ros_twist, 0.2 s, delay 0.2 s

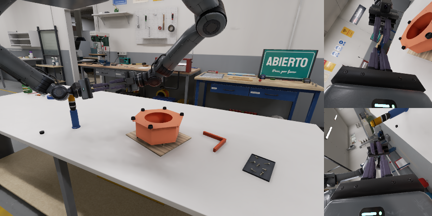R 231 109 1049, -60 78 -20, -5 -28 -96, 18. L 225 158 1036, 89 -45 8, -5 -29 -96, 8. Base. Camera -272 -577 1221, 75 57 -33, 61 -80 2

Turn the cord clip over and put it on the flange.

right_twist: {linear: {x: -0.014, y: 0.020, z: -0.003}, angular: {x: 0.00, y: 0.00, z: 0.00}}
right_gripper: {position: 0.018}
left_twist: {linear: {x: 0.000, y: 0.000, z: 0.000}, angular: {x: 0.00, y: 0.00, z: 0.00}}
left_gripper: {position: 0.000}
cmd_vel: {linear: {x: 0.000, y: 0.000}, angular: {z: 0.00}}
